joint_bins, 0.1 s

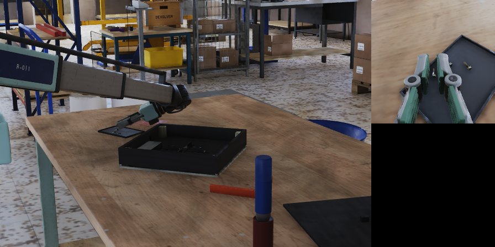R joints -38 74 279 279 56 -111 60, 624 671 42, -86 31 -40, 34 94 0, 10. Torso joints 685. Base. Camera 16 -1396 583, 37 90 -25, 92 -39 -2

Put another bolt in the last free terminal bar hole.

128 128 128 128 128 128 128 27 128 128 128 128
